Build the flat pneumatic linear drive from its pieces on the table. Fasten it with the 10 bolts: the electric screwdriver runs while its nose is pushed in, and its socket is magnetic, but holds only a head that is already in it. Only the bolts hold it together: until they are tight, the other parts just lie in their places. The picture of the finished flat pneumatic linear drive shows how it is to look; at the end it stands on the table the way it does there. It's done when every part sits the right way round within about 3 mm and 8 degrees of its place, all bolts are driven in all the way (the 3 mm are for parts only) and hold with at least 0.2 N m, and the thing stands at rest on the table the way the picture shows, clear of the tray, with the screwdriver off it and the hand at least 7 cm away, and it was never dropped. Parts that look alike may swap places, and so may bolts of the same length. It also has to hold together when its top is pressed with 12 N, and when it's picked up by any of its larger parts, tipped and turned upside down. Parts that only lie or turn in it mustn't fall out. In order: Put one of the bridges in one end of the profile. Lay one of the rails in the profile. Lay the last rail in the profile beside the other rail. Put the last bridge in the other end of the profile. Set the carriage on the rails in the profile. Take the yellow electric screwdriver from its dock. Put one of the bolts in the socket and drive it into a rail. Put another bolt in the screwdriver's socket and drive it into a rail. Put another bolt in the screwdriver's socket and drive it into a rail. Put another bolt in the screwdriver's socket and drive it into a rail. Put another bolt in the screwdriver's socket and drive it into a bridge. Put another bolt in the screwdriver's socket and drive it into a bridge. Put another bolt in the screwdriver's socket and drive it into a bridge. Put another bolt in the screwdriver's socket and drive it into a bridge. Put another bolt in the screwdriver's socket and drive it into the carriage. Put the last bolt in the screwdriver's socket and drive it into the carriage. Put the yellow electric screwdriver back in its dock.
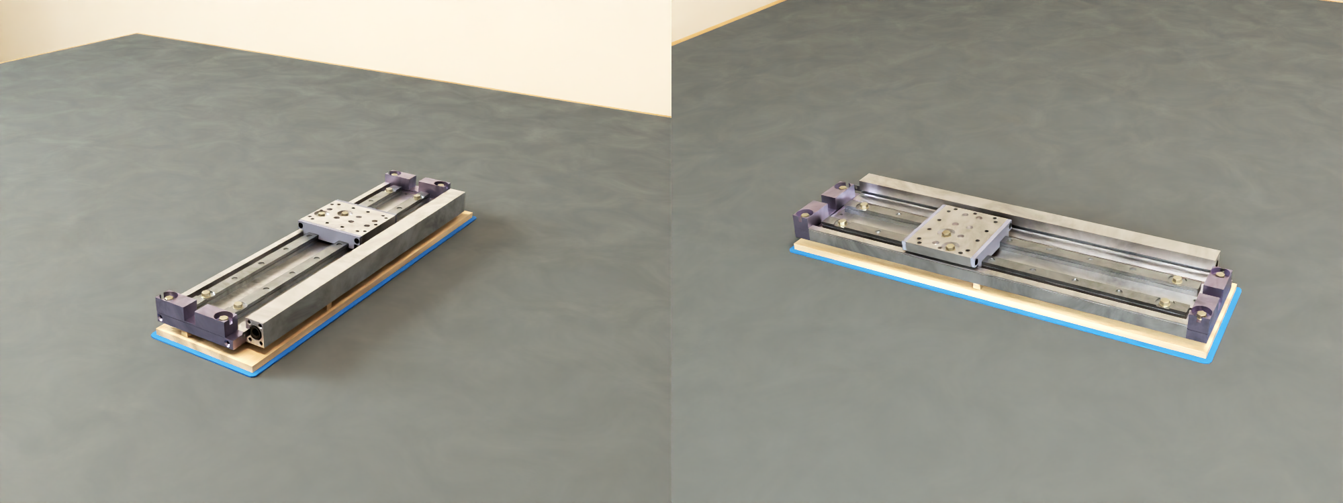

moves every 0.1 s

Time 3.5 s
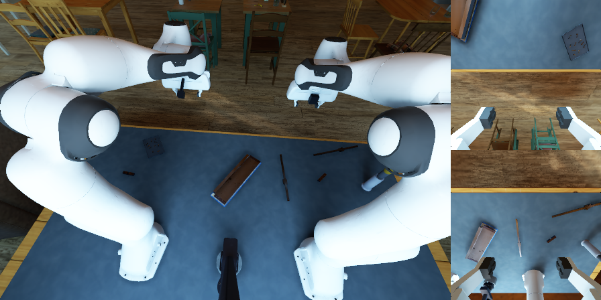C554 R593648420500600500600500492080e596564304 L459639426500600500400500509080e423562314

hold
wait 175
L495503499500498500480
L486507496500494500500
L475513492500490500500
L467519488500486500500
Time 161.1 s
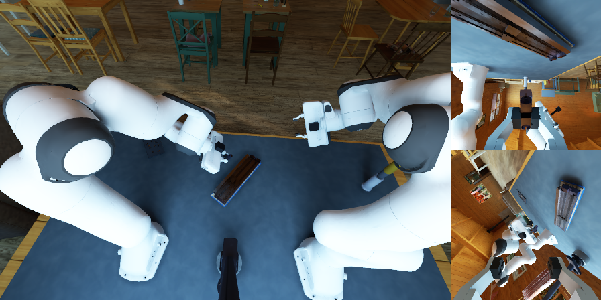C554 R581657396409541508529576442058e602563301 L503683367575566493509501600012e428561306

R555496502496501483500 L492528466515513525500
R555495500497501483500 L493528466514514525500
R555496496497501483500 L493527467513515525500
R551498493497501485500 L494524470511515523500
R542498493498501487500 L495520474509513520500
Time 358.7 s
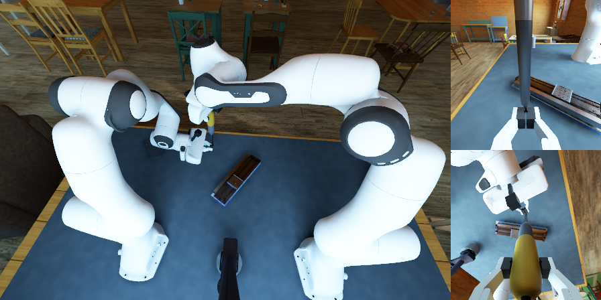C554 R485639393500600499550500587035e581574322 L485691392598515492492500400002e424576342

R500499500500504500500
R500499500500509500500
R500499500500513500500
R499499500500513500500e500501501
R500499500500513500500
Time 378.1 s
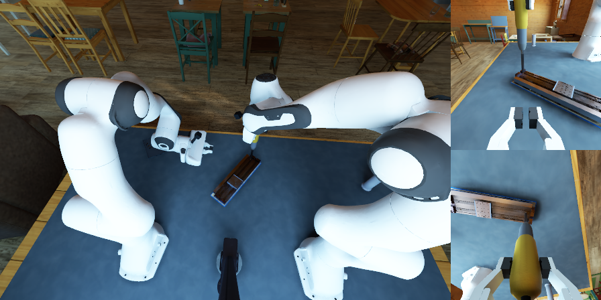C554 R534665392500600499549500587035e588562298 L485695392599515492492500400008e424579346

R500502499
R500502500
R500502500
R500502500
hold
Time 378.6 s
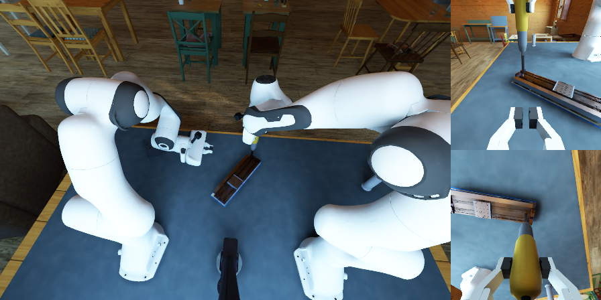C554 R535667391500600499549500587035e588563299 L485695392598515492492500400008e424579346

R500501500
hold
R500501500
hold
hold
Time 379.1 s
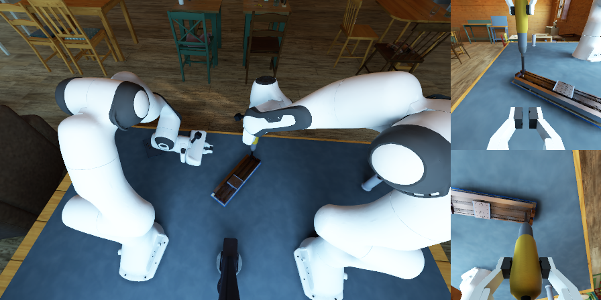C554 R535668391500600499550501587035e589563300 L485695392598515492492500400008e424579346

hold
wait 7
L499500500
R500500500 L491499501
R500502500 L481498503500500500506
R500503500 L468499506497499505500
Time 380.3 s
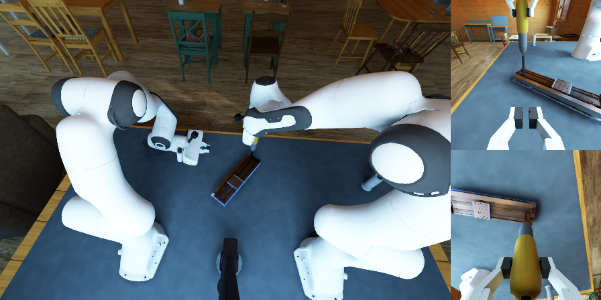C554 R535669391500600499550500587035e589563300 L479695393598516492492500400011e423579346

R500503500 L458502509493499512500
R500502500 L451505513491497520500
R500501501 L449510515488495526500
R500501501 L449512517487493528500
R499502501 L449514518488492529500
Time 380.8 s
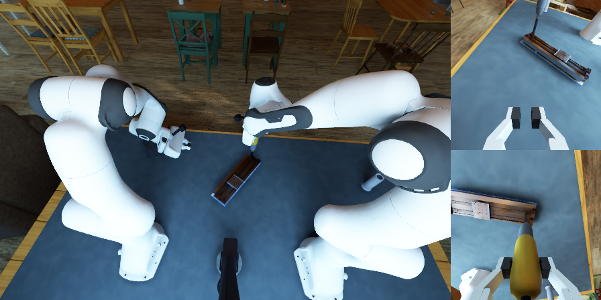C554 R534670392500600499549501587035e590563302 L452700400585552493506478403014e419573339

R499503500 L450514518489491529500
R500504500 L451513518490489529500
L451513518492488529500
L449513518493487529500
L447513519494486529500
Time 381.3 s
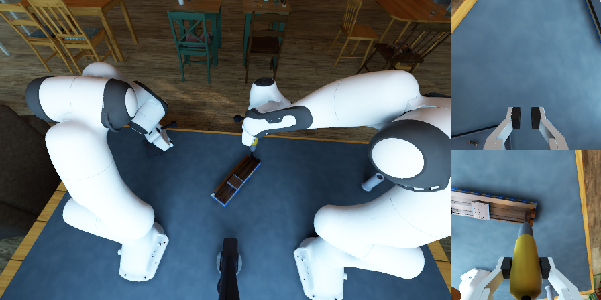C554 R534670392501600499549501587035e590564303 L425707410550587495540472413014e420573337

L448512519496485529500e514507508
L449512518498484529500
R501503499 L452512516499484529500
L460516513500487524500
R500503499 L473520509501491517500
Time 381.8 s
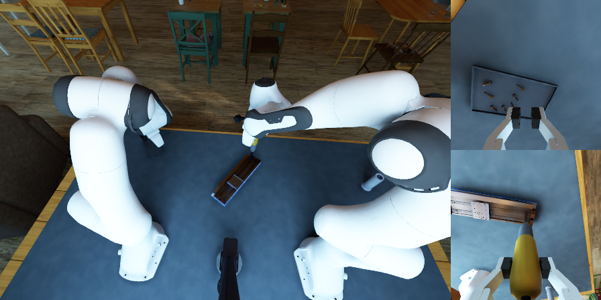C554 R534670391500600499549501587035e590563302 L400714418506600499570495429014e428578344

L485521505501495510500
L495518503501498505500
L499512501
R501504500
hold
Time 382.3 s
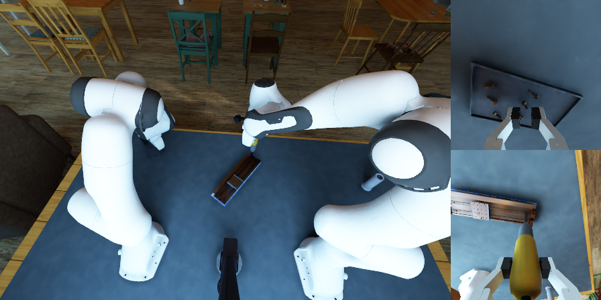C554 R534670391501600499549501587035e590563303 L398720418500600500573500431014e431584349

hold
hold
hold
hold
hold
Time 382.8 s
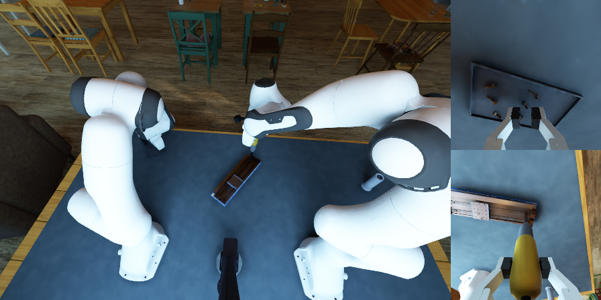C554 R534671391500600499549501587035e590564303 L398720418500600500573500431014e431584349

hold
hold
hold
R501503499
hold
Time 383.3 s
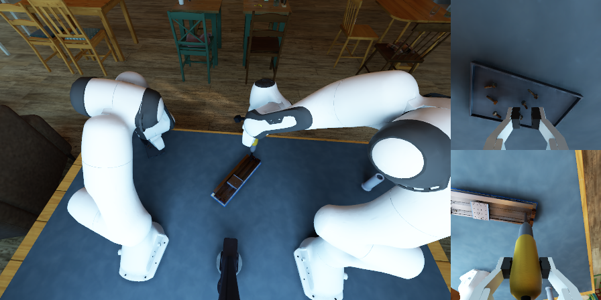C554 R534671391500600499549501587035e590564303 L398720418500600500573500431014e431584349

hold
hold
hold
R500503500
R500504500
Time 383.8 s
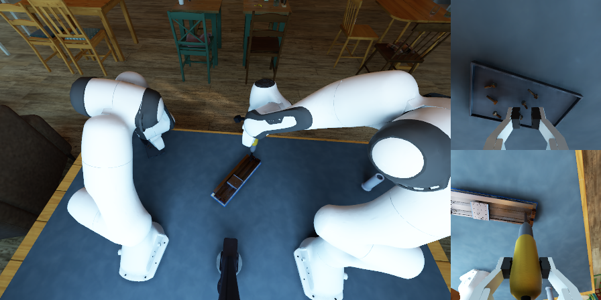C554 R534671391501600499549501587035e590564303 L398720418500600500573500431014e431584349

hold
hold
hold
hold
hold
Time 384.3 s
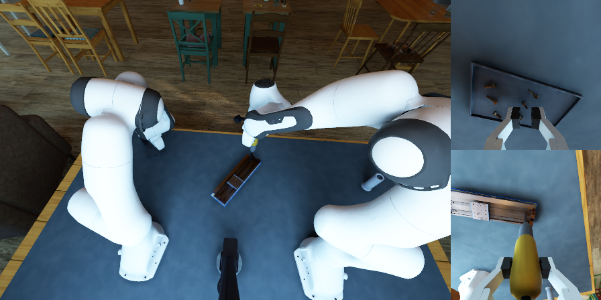C554 R534671391500600499549501587035e590564303 L398720418500600500573500431014e431584349

R500503499
hold
hold
hold
hold
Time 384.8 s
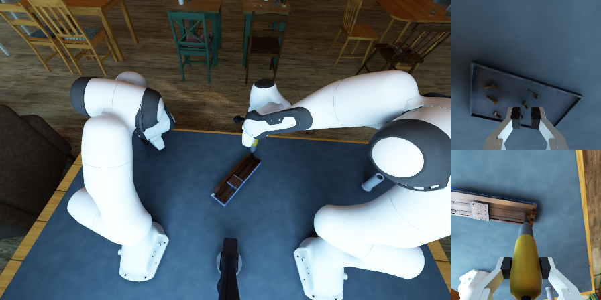C554 R534671391501600499549500587035e590564303 L398720418500600500573500431014e431584349

hold
hold
hold
hold
hold
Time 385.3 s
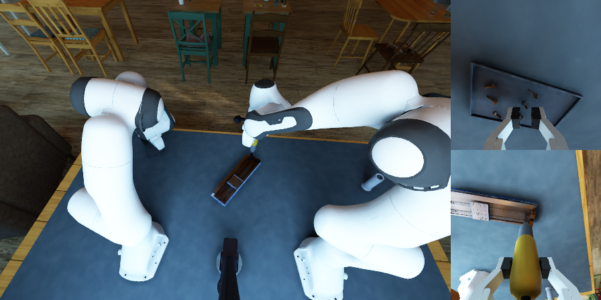C554 R534671391500600499549500587034e590564303 L398720418500600500573500431014e431584349

hold
hold
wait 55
R500499499 L499503499500502500500
R501495499 L499507499500504500500
R501491498 L498507499500503500500
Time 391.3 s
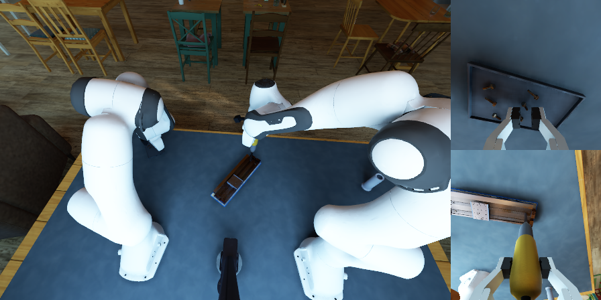C554 R534671391500600500549500587034e590563302 L397722418500600500571500429014e431585350

R500484499 L499504500
R498475500 L499502500
R495469501 L499502500
R482468502 L499502500
R468471502
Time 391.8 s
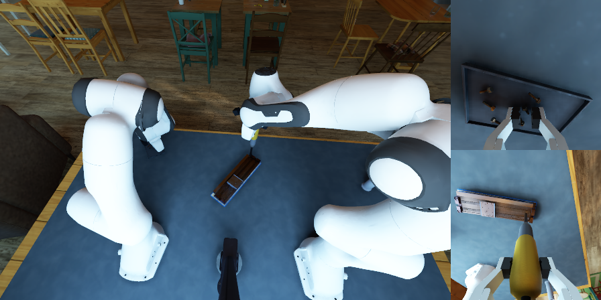C554 R531658391500600499550501587034e585562294 L397723418500600500570500429014e430586351

R458474502 L500502500
R455476502 L500502500500500500486
R454477501
R453476500e505510530
R454477499
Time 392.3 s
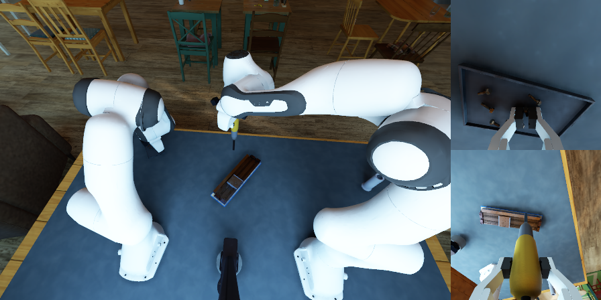C554 R510646392501600499550500587034e588565307 L397724418500600500570500429006e430586352

R457479501
R461484502
R467490502
R473497502
R479501501
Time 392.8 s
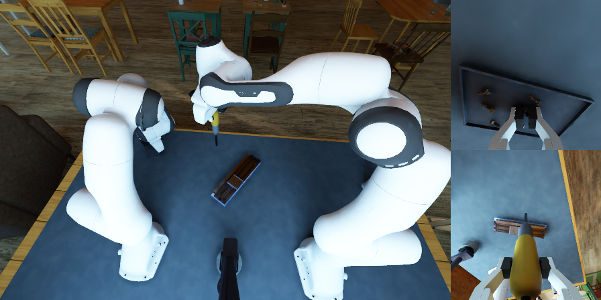C554 R489638392501600499550500587034e583572320 L397724418500600500570500429006e430586352

R488502501
hold
R500499500
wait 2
R500499500
hold
L500499500
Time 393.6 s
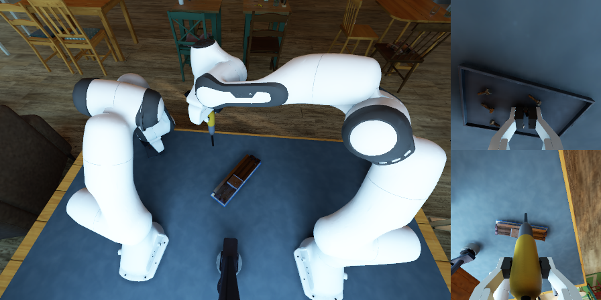C554 R485639392500600499549500587034e582574322 L397724418500600500570500429006e430586352

L500494498
L501489495
L503491489
L504498482
L503505486
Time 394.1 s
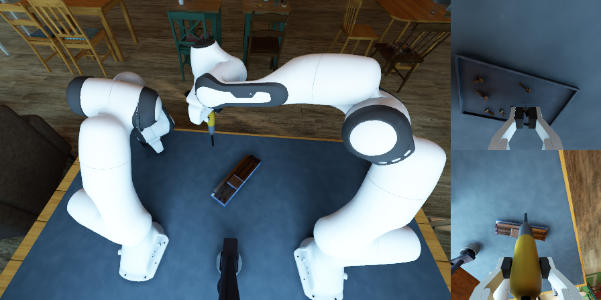C554 R485639392500600499549500587034e582574322 L398721413500600500570500429006e430582348

L501508495
L499507499
L499503500
L499502500
hold
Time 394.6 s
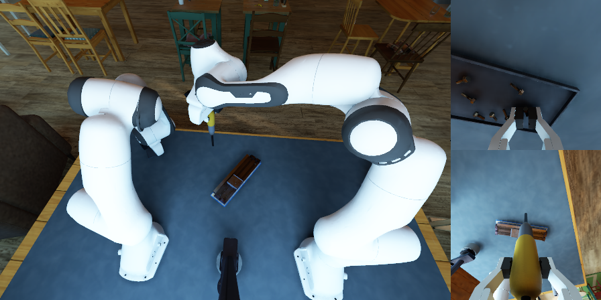C554 R485639392500600499549500587034e582574322 L398723412500600500570500429006e430583349

hold
L500500500500500500514
L500500500500500500504
hold
hold
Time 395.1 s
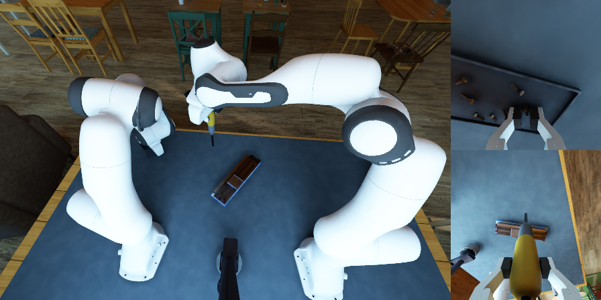C554 R485639392500600499549500587034e582574322 L398724412500600500570500429010e430583349

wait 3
L499495499500498500500
L498489498500496500500
L497490497500492500500
L496495496500489500500
L497499496500492500500
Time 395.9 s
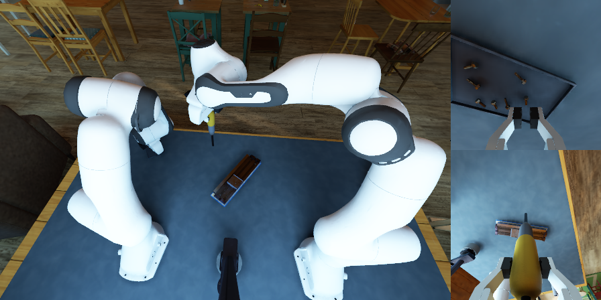C554 R485639392500600499549500587034e582574322 L396720410500600500578500437010e430581347

hold
hold
hold
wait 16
L500500500500500500503
L501503500500501500500
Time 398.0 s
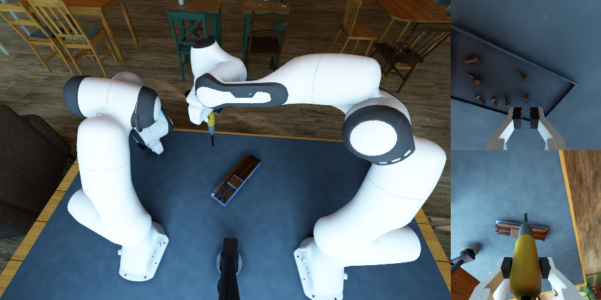C554 R485639392500600499549500587034e582574322 L396720410500600500579500439013e430581347

L501506499500501500497
L501506499500501500500
L500504500
L500503500
L500503500
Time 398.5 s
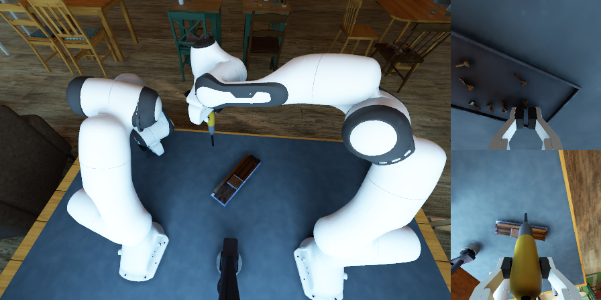C554 R485639392500600499549500587034e582574322 L396723410500600500578500438005e430583348

L500503500
L500503500
hold
L500502501
L500502501500500500494
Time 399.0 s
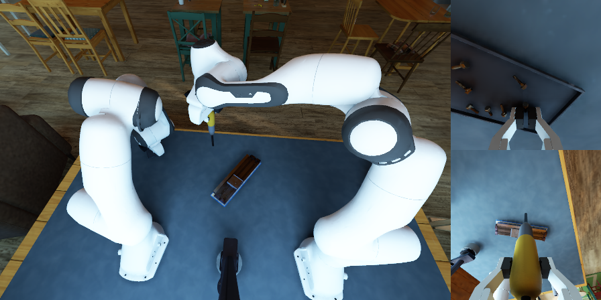C554 R485639392500600499549500587034e582574322 L396724410500600500578500438005e430583349

L500501500
hold
hold
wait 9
L500496500
L500486499
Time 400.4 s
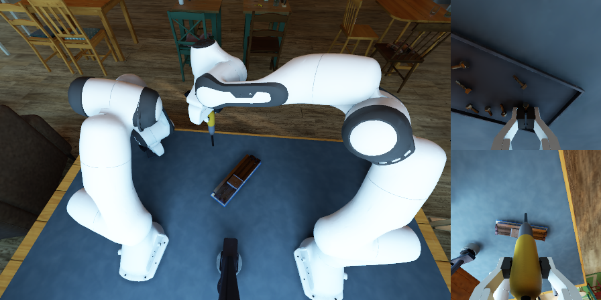C554 R485639392500600499549500587034e582574322 L396724410500600500578500438002e430583349

L505476499500502498500
L514472497499505493500
L525475494499509487500
L538481491500513480500
L548486489501516475500
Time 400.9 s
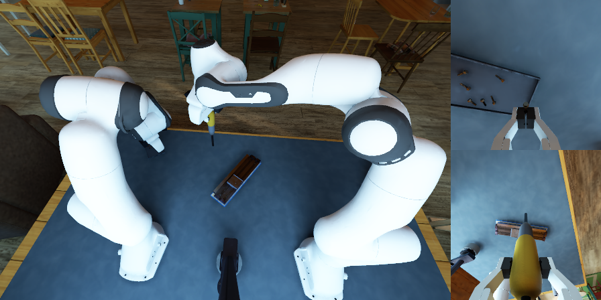C554 R485639392500600499549500587034e582574322 L404712408513599499571490430002e425573338

L552487490503517472500
L553486491504517471500
L553486491506516471500
L552487491508515472500
L549487490509514471500
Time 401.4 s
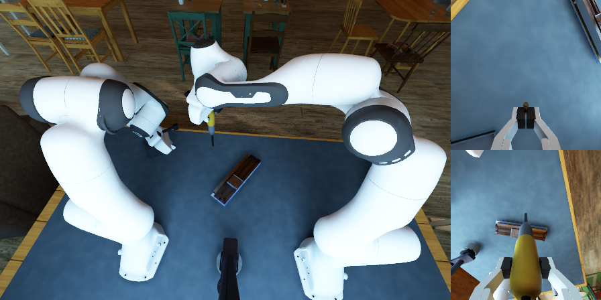C554 R485639392500600499549500587034e582574322 L435704402562579495531471410002e420571334

L549486488510513471500
L551488486511511471500
L552489485512509471500
L551489487513508471500
L548489490514506472500
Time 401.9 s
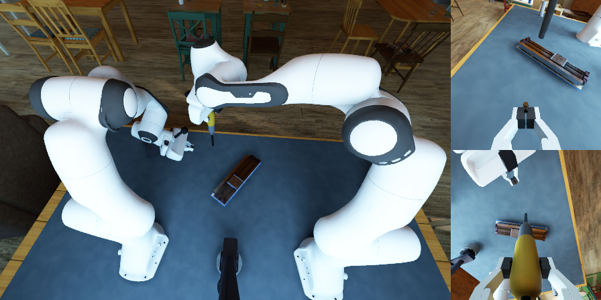C554 R485639392500600499549500587034e582574322 L462698396591540493498485401002e420574339

L545491491512504475500
L540493493509502481500
L534497495504501490500
L528500496
L522500496
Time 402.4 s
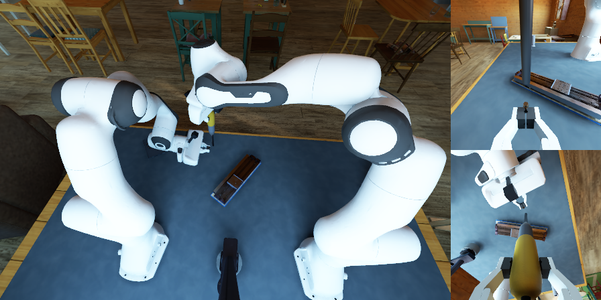C554 R485639392500600499549500587034e582574322 L482695392599515492492500400002e423579345

L515500497
hold
L502500500
hold
hold
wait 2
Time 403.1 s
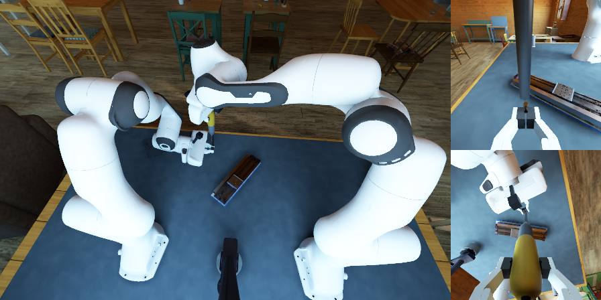C554 R485639392500600499549500587034e582574322 L486695392599515492492500400002e425579345

Re495497494
Re492495489
Re491495489
hold
hold
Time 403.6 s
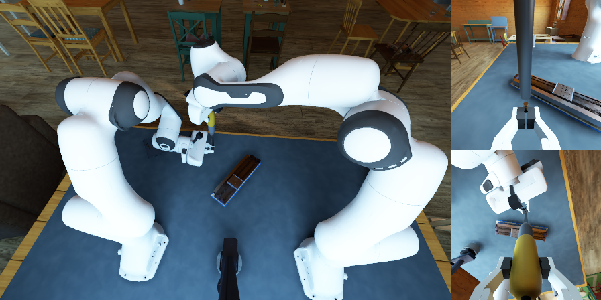C554 R485639392500600499549501587034e579572318 L486695392599515492492500400002e425579345

hold
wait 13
L500499500
L499495500
L499492501
L499493501
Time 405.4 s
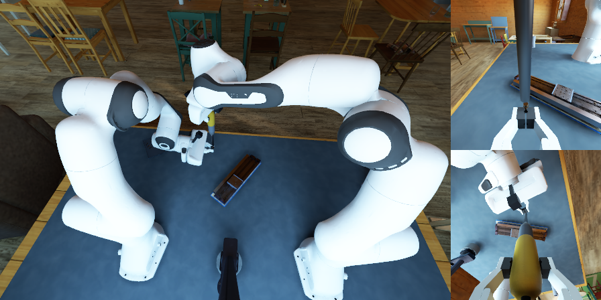C554 R485639392500600499549500587034e579572318 L486693392599515492492500400002e424578344

L499495500
L499496500
L500497501
hold
hold
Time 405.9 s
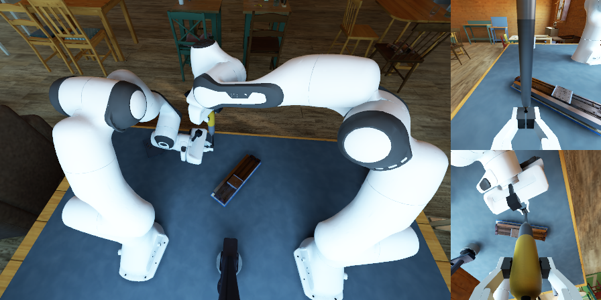C554 R485639392500600499549500587034e579572318 L486691392599515492492500400002e424577342

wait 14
L500499500
hold
L499499500
L498499500
L499499500
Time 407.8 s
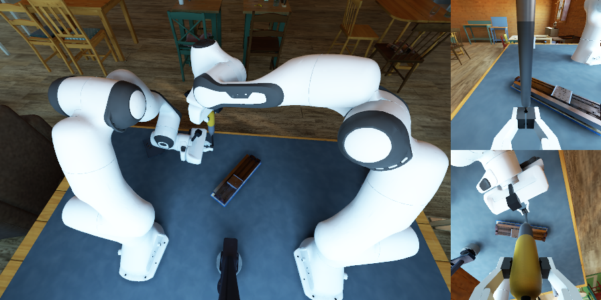C554 R485638392500600499549501587034e579572318 L486691392599515492492500400002e424576342

L500499499
L501499499
L501499500
hold
L499499501
R500500500501505500500
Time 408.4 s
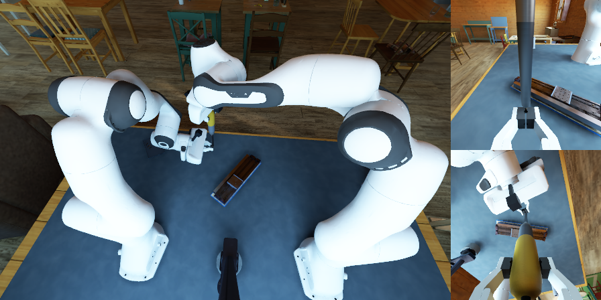C554 R485638392500600499549501587034e579572318 L486690392599515492492500400002e424576342

R500500501500513500500
R500500501500518499500
R500501501500519499500 L500499500
R501501500501519499500
R501501500501519500500
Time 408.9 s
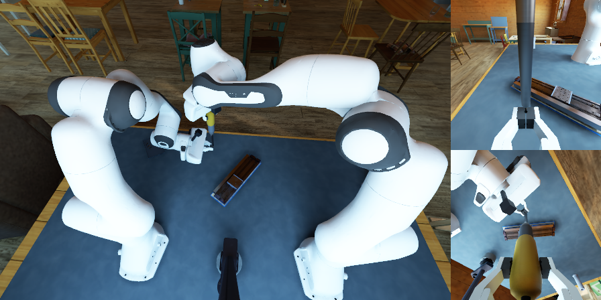C554 R485638393500600499574501567034e578572318 L486690392599515492492500400001e424576342

R501501500501518500500
R500500500501518499500
R500500501500518499500
R500501501500519499500
R500501500501519500500
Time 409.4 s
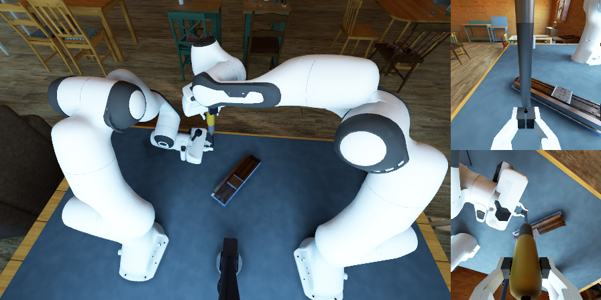C554 R485638393500600499591501540034e577572317 L486690392599515492492500400002e424576342

R500501499501518500500
R500501500501518500500
R500501501500518500500
R499501501500518499500
R499501500501518499500
